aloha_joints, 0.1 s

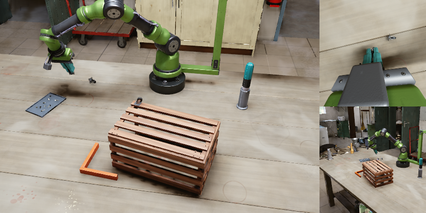R joints 44 45 -41 87 -16 79 80, 72 -438 90, -41 7 -91, 6 100 6, 9. Camera 1207 174 805, -78 -14 -61, -16 99 -1
[0.759, 0.779, -0.717, 1.518, -0.283, 1.371, 1.403, 0.09]

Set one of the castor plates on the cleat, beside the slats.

[0.680, 0.659, -0.695, 1.600, -0.315, 1.376, 1.327, 0.07]
